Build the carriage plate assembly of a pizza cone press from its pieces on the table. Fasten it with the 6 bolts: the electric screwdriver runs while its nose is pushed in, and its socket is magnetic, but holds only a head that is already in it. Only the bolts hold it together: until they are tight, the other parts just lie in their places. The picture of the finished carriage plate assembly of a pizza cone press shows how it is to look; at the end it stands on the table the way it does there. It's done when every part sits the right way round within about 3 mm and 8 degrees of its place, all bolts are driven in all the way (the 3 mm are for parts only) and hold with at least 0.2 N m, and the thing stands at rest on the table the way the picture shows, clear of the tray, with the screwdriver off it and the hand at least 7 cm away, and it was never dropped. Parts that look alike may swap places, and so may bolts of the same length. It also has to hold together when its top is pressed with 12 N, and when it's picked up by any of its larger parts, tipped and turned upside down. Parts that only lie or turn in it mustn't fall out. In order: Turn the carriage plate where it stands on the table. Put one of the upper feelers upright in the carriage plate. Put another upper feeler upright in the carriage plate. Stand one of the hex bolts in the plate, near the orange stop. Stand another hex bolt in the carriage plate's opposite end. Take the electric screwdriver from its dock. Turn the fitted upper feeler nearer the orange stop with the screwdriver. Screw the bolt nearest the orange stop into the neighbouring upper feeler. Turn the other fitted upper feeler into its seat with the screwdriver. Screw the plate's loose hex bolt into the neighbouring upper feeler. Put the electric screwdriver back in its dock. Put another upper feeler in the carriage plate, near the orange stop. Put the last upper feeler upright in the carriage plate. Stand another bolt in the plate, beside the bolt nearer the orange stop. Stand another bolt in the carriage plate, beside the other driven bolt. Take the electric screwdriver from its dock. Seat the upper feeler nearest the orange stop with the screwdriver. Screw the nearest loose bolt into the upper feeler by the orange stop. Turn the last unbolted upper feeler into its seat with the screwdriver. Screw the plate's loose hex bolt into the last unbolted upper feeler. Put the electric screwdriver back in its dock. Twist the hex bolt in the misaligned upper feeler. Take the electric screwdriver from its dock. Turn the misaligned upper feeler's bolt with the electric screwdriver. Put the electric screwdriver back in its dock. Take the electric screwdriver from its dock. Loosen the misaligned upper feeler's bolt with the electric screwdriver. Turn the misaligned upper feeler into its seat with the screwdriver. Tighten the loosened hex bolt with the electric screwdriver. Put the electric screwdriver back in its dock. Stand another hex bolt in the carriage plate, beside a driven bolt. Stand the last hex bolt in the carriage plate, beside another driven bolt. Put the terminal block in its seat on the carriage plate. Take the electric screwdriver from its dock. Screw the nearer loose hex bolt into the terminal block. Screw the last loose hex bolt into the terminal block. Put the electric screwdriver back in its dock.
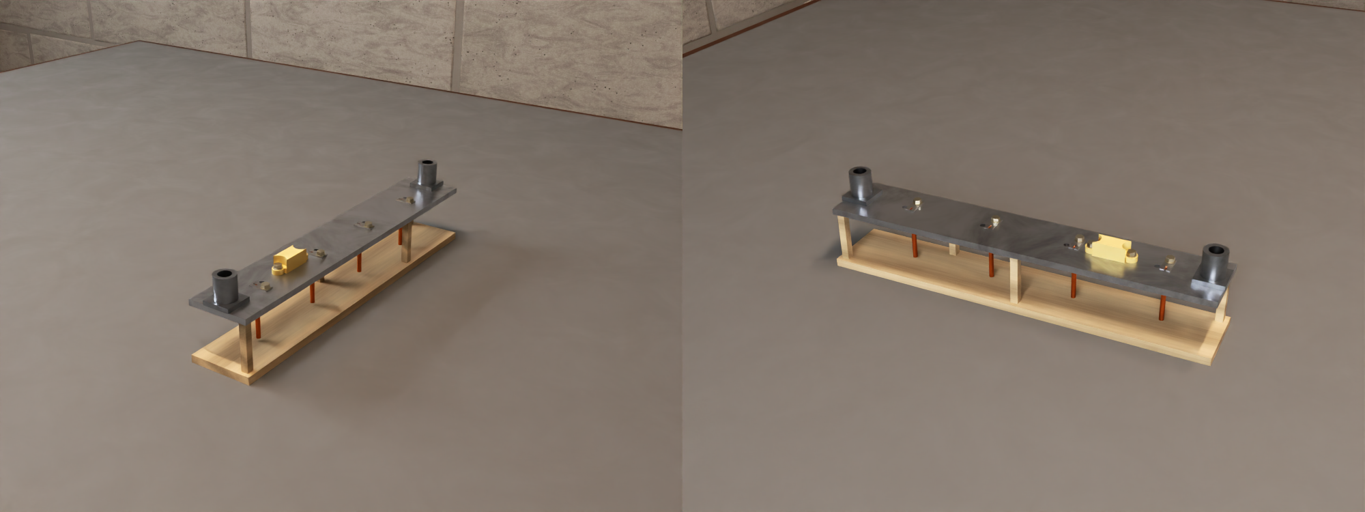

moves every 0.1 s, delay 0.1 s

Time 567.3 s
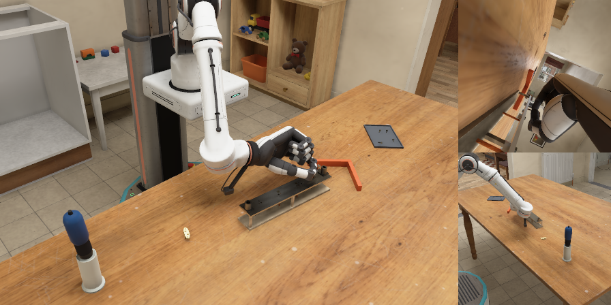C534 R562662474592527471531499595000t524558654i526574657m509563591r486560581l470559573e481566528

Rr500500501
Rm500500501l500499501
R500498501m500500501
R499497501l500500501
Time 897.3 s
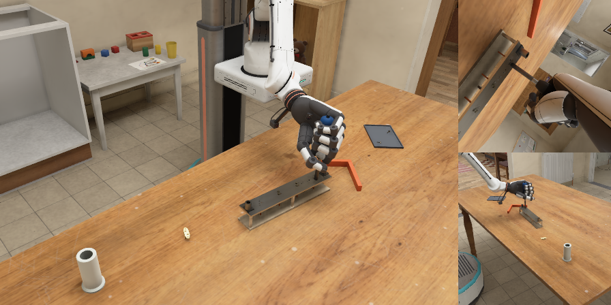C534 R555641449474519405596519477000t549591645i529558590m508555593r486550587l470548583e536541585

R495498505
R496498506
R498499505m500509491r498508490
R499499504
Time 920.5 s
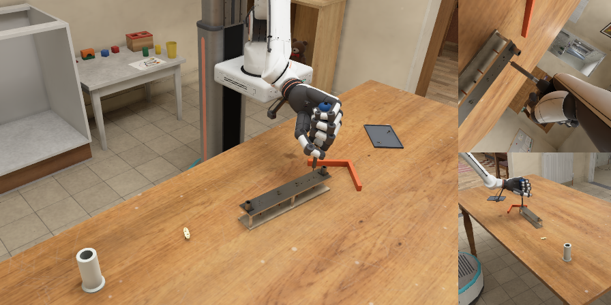C534 R553633453474516405596518477000t549592645i529559590m508556592r486551586l470548582e535537592

Ri500504496
hold
hold
hold
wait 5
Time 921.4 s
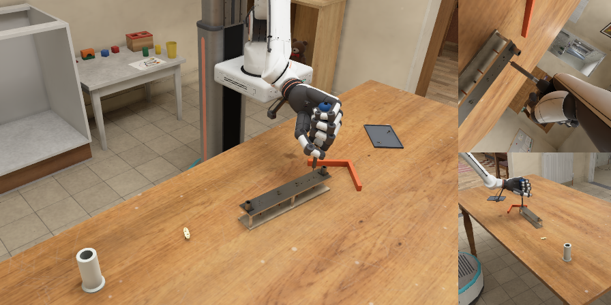C534 R553633453474516405596518477000t549592645i529559590m508556592r486551586l469548582e535537592

hold
hold
hold
hold
hold
Rr499508491
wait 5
Rr498509492
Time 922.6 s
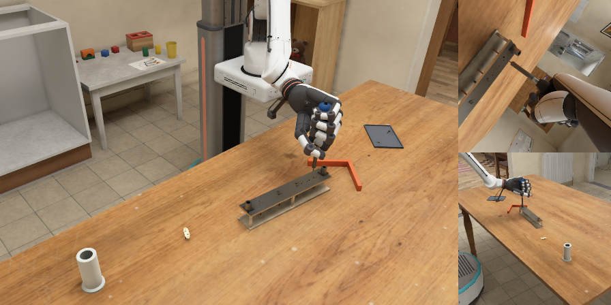C534 R553633453474516405596518477000t549592645i529559590m508556592r486551586l470548582e535537592

hold
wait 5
Ri500505497
Rr499509492
R499499502499500499500
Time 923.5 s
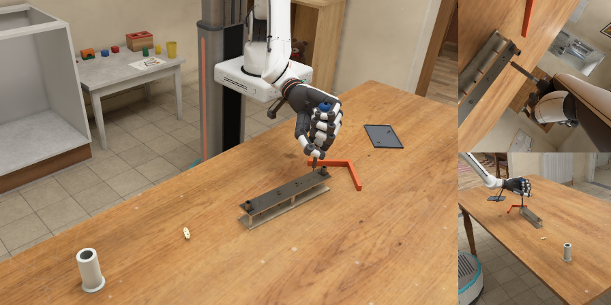C534 R553633453474516405596518477000t549592645i529560590m508556592r486551586l469548582e535537592

R498498504498501497500
R496499507495501495500i500504496
R493499509492500494500
R491501511490500493500
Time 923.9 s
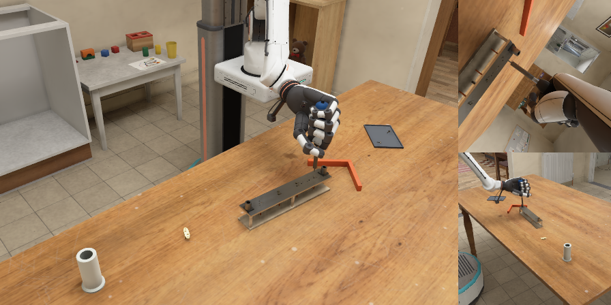C534 R552633455474513404596512476000t549592645i529560590m508556592r486551586l469548582e534537591

R490500513489501491500
R490501513488501491500
R490501513488501492500
R492502511490501494500
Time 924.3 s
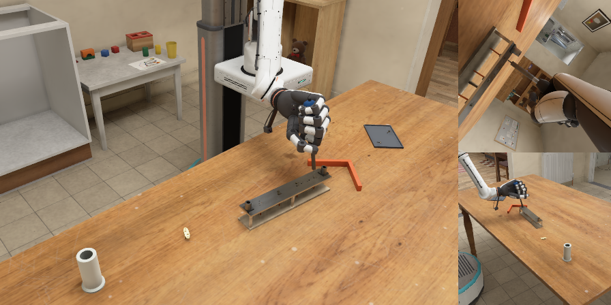C534 R548633460474499403596494474000t549592645i529560590m508556592r486551586l470548582e532541585

R496502507493501496500
R498502503
R500502501499501499500
R500502501
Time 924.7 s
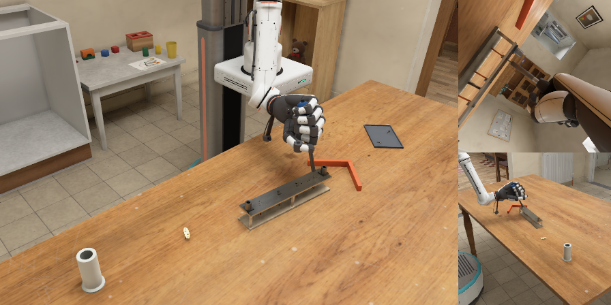C534 R546633463473492404596487474000t549592645i529560590m508556592r486551586l470548582e530546580

hold
R499500501
hold
hold
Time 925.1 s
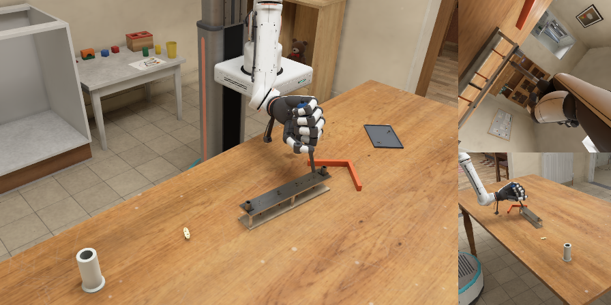C534 R546634463473492404596486474000t549592645i529560590m508556592r486551586l470548582e531546579

hold
hold
R500499501
hold
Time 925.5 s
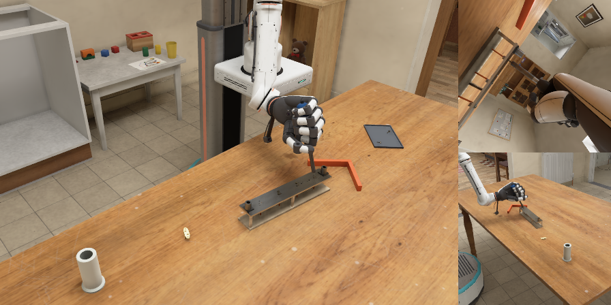C534 R546634463473492404595486474000t549592645i529560590m508556592r486551586l470548582e531546579

R500498502
hold
R499499502
Ri501503496
